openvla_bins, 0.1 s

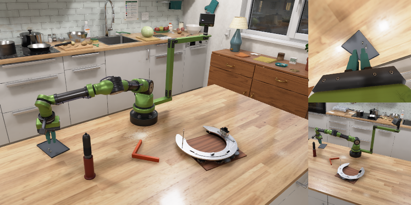R -482 175 1189, -9 81 58, -95 11 -30, 12. Camera 747, 3 -91 -42

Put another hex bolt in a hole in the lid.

126 135 131 129 133 132 32
